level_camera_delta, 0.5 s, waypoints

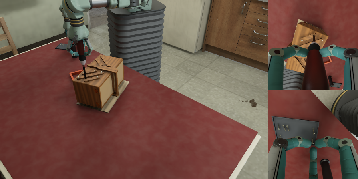R -521 760 1675, 0 100 0, 84 0 -53, 11, tips 0 -14 133, 12 7 133, -12 7 133. L -255 511 942, 0 100 -1, -85 -1 -52, 26, tips 0 23 132, 18 -9 132, -17 -9 132. Base. Camera 835, 0 61 79, 100 1 0

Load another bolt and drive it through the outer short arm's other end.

R500500500500500500501t500500500i500500500m500500500 L498500499500500500485t500484489i482512486m518510486 B500500500
